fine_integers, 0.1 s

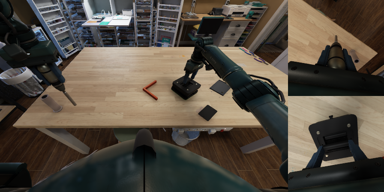R 613 -281 867, 0 0 -100, -58 82 0, 67. L 392 319 1038, 0 -1 -100, -34 94 0, 33. Base. Head 0 48. Camera 108 0 1270, 67 0 -74, 0 -100 0
61315,-28113,86721,9547,-29922,-46,6652,39219,31941,103800,5460,-30917,77,3264,0,0,0,17,8391

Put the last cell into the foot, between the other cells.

61320,-28116,86311,9549,-29924,-48,5714,39206,31930,103894,5461,-30915,80,0,-2,-22,-1,27,8389
